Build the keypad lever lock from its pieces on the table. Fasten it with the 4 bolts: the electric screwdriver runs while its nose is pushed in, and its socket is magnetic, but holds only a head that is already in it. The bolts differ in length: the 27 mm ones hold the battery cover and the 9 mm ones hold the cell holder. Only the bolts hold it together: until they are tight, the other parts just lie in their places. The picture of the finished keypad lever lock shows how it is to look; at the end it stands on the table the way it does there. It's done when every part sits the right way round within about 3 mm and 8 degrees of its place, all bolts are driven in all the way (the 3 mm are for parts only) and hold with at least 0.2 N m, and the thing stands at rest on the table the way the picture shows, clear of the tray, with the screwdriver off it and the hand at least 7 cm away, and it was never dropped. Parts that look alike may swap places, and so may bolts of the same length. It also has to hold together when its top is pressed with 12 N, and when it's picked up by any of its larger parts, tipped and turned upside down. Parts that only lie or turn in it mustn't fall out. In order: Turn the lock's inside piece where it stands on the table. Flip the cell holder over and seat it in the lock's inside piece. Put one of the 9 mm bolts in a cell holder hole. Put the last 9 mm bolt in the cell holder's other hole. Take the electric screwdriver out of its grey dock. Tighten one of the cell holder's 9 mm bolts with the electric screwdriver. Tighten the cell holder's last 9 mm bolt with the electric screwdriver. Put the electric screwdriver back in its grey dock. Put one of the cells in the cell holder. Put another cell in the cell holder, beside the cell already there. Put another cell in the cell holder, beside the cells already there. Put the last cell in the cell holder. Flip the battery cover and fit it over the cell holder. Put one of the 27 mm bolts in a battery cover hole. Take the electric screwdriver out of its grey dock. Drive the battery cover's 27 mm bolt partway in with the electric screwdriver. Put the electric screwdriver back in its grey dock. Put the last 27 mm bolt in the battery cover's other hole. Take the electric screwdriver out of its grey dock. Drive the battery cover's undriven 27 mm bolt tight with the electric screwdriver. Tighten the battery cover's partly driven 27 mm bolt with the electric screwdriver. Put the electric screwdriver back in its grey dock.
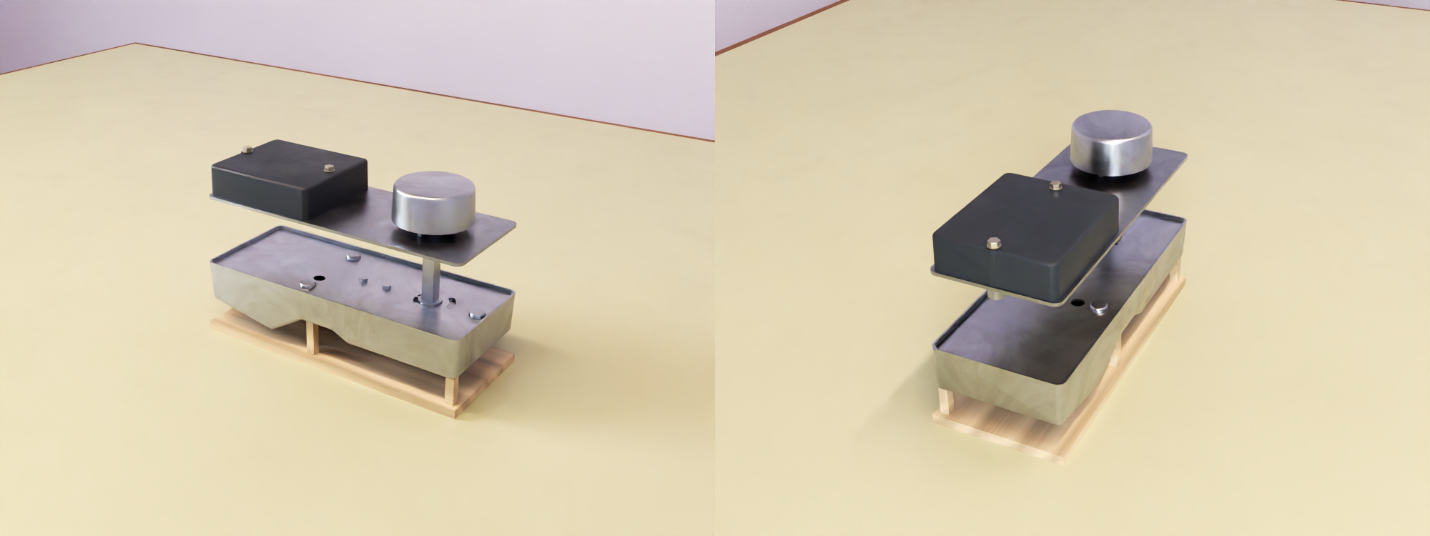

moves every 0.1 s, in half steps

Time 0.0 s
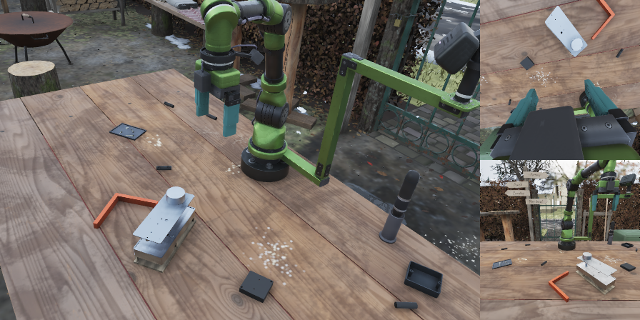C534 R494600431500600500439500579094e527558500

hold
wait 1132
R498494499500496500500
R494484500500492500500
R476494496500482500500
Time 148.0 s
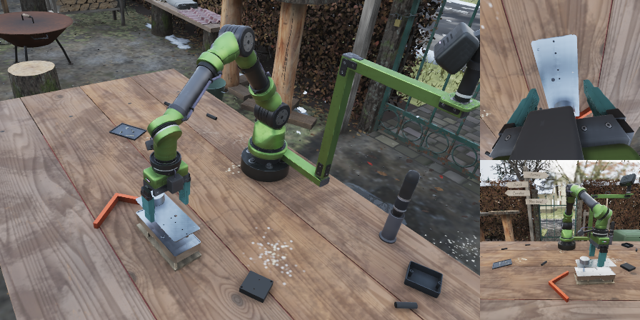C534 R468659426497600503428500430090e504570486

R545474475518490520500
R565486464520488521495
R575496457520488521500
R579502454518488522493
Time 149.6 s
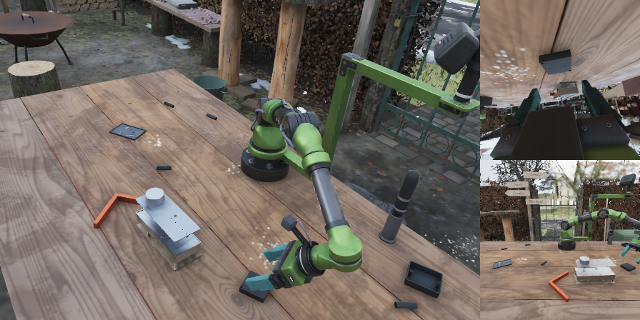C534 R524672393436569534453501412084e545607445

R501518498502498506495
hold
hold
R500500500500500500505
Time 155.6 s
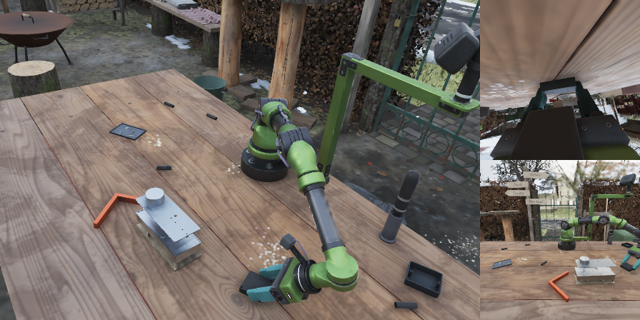C534 R524685392434567534455500411058e543616442

R500500500500500500490
R500500500500500500490
R500500500500500500490
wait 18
R500490500499500496500
R501476502498502492500
R497468505492506486500
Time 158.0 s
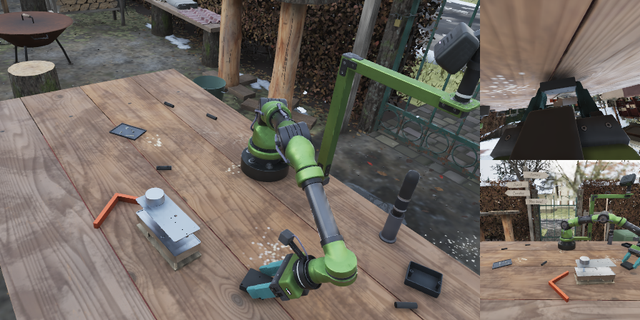C534 R524681393437570533454501411057e542613442

R495470512487508477500
R493476521484510471500
R492480525483510469500
R489484528483510469500e418440541
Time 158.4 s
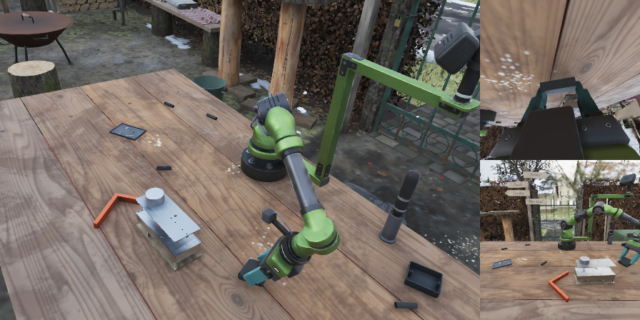C534 R522677396453583528448500414057e529599448

R488488530481510470500
R486490533481510470500
R486490533482510472500
R484492533480510472500
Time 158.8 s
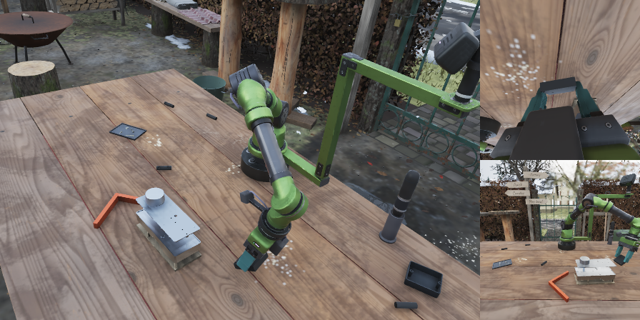C534 R519674404477596516442500419057e512587460

R483494536480510472500
R483494536479510470500
R483496536480510472500
R483498536478510473500
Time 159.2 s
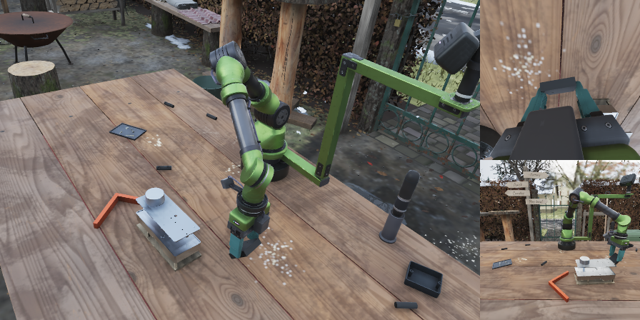C534 R515673412499600501435500424057e499580475

R482500534478510473500e446486577
R482500534477510475500
R482502534477510475500
R482502532477510475500
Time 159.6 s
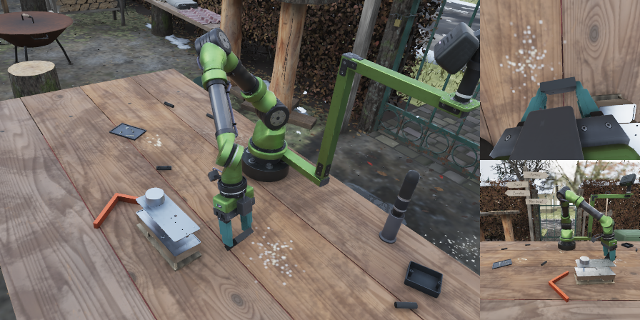C534 R511673419517597483430500429057e489577492

R483504529476510473500
R483508529475510476500
R485512527475510476500
R485514523475510476500
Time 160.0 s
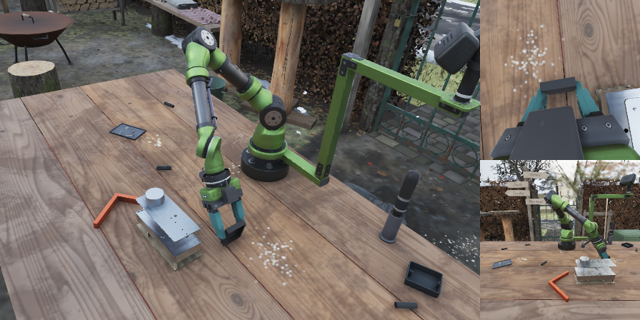C534 R508675425532587463424500435057e478582509

R487516520475510478500
R492518515476508482500
R496518507481506484500
R499514502487504491500
